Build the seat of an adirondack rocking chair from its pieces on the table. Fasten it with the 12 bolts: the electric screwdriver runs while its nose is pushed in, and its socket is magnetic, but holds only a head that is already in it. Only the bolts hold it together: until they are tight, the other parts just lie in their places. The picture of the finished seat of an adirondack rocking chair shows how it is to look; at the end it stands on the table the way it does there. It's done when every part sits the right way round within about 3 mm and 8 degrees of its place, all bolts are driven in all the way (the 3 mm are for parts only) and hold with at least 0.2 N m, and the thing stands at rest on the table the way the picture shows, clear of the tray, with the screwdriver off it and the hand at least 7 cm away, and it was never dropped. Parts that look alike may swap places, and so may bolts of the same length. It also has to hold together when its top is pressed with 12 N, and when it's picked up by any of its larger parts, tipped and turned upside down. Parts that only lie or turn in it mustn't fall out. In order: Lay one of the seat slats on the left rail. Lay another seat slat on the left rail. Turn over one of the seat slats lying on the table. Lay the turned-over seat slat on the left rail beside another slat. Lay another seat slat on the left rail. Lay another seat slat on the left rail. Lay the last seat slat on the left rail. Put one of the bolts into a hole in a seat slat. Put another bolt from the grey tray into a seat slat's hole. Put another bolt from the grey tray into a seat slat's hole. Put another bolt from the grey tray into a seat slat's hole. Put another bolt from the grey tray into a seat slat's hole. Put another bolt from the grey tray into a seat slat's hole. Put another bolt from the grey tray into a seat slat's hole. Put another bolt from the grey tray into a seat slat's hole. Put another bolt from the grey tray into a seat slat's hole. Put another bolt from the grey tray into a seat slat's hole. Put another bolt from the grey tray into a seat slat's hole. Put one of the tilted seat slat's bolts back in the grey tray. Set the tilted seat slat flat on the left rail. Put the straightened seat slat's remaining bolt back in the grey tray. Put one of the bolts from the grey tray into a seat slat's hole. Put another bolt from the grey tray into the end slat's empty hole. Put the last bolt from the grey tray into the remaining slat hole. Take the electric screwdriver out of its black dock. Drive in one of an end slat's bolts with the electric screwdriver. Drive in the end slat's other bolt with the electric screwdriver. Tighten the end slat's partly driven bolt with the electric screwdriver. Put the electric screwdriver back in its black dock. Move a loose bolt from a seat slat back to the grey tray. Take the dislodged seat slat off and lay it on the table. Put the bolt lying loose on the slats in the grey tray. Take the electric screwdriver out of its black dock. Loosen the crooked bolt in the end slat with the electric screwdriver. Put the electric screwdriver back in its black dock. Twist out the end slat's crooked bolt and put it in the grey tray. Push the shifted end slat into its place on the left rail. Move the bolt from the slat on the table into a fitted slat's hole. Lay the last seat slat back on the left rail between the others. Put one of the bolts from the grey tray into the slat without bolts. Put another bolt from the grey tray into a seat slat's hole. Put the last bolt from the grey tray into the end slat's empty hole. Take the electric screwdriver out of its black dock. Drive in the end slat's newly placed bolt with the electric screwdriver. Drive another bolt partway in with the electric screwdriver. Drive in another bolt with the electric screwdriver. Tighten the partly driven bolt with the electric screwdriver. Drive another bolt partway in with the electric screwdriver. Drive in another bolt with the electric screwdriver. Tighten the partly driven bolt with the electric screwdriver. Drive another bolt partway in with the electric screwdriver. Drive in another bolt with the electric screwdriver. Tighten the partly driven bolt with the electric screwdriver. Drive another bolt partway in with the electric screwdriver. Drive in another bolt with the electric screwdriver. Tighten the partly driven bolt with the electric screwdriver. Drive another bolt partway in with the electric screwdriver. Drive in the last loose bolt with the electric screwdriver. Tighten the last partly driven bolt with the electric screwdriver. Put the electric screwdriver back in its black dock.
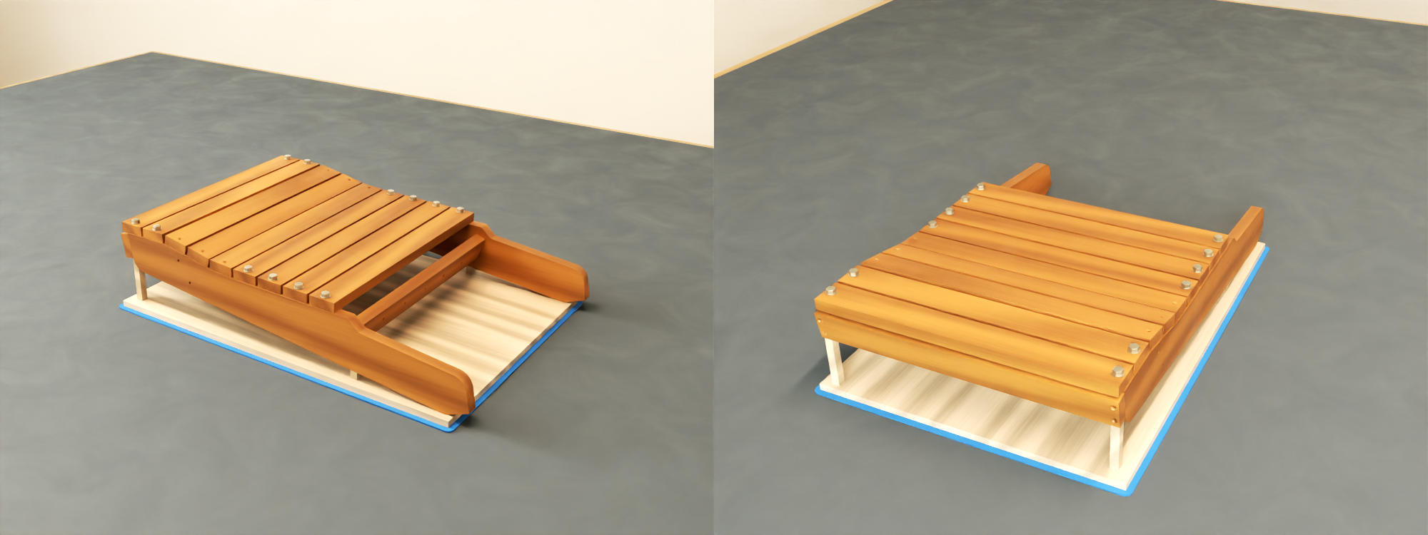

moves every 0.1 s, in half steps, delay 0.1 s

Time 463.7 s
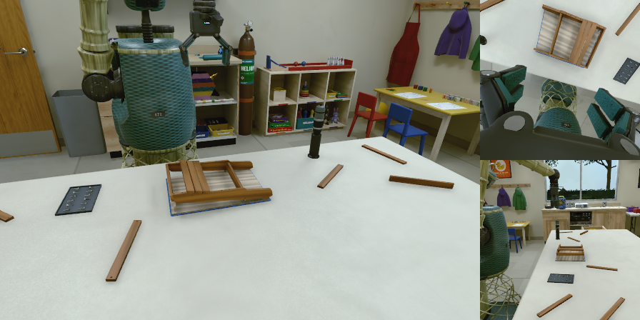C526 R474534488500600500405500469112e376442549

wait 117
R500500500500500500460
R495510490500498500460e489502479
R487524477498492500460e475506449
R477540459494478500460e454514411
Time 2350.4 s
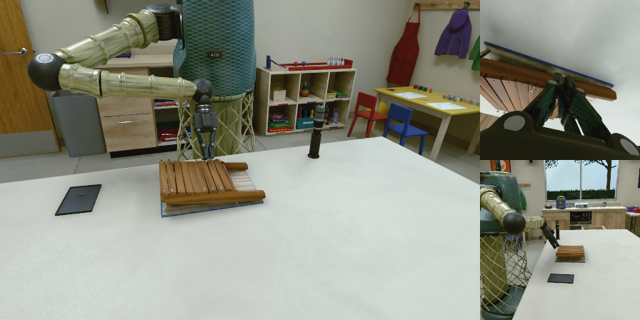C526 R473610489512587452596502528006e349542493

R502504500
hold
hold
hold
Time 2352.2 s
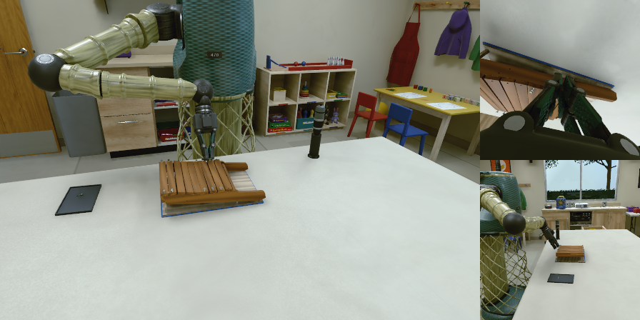C526 R473611489512587451596502528006e350543493

hold
R502500500
R502502502
hold
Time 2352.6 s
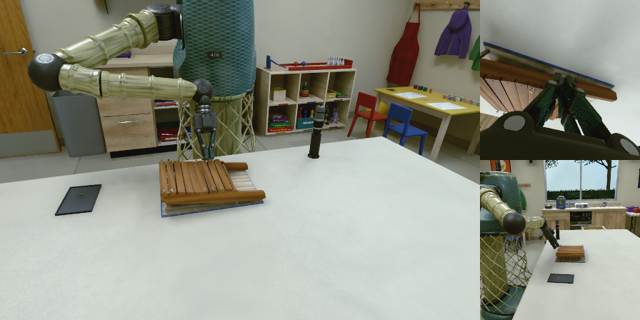C526 R473611489512587452596502528006e350543493

hold
R500500500
hold
hold
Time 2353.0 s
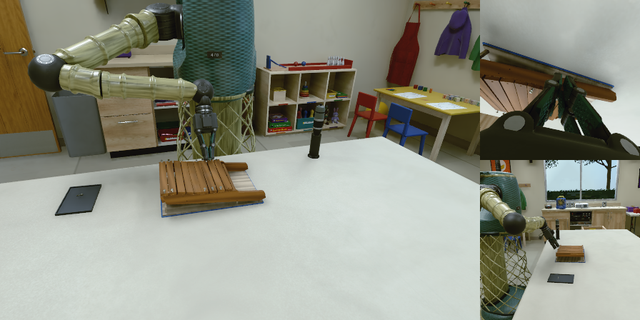C526 R473611489512587452596502528006e350543493

hold
hold
hold
hold
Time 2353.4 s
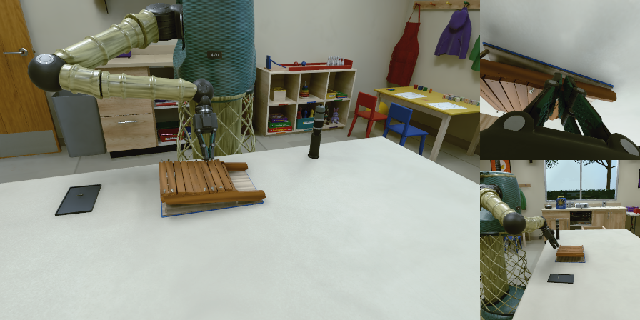C526 R473611489512587452596502528006e350543493

hold
hold
hold
hold
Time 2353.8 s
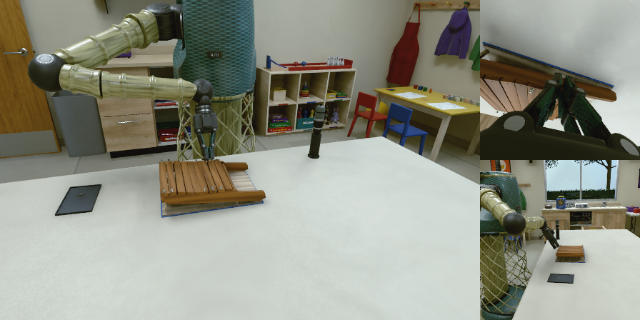C526 R473611489512587452596502528006e350543493

hold
hold
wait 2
R500500500500500500514
R500500500500500500507
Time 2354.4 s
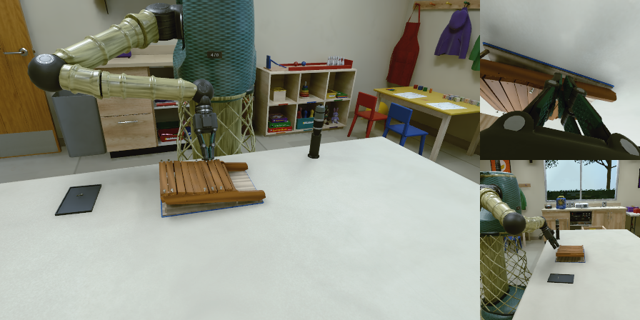C526 R473611489512587452596502528006e350543493

hold
R500500500500500500500
R500500500
hold
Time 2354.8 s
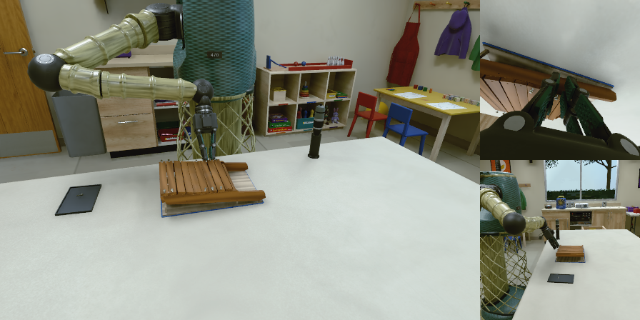C526 R473611489513587452596502529013e349543493

hold
hold
hold
hold
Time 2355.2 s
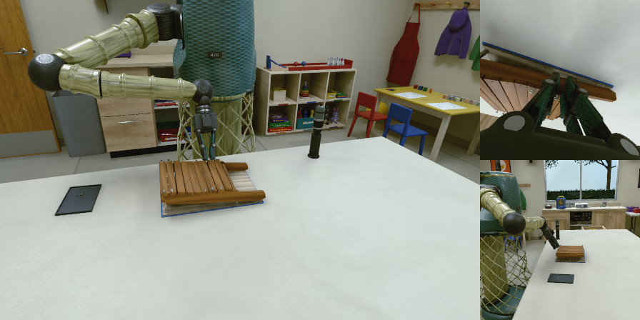C526 R473611489513587452596502529013e349543493

hold
hold
hold
hold
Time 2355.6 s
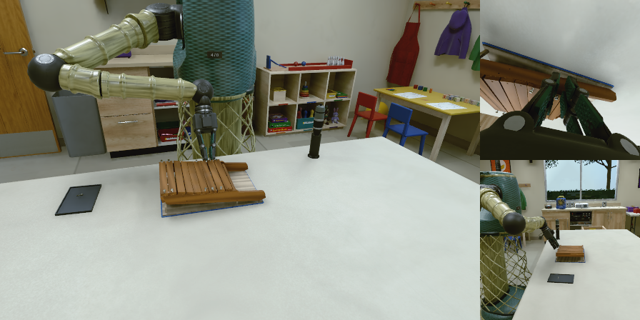C526 R473611489513587452596502529013e349543493

hold
hold
hold
hold
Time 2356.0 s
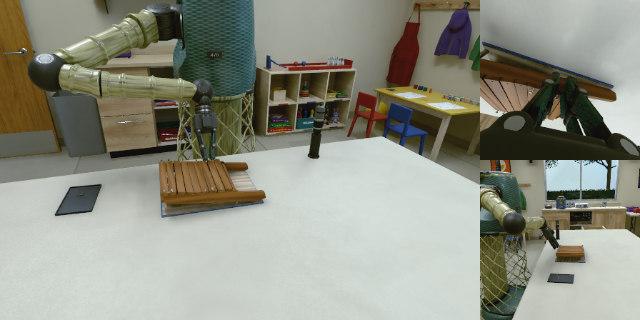C526 R473611489513587452596502529013e349543493

hold
hold
hold
hold
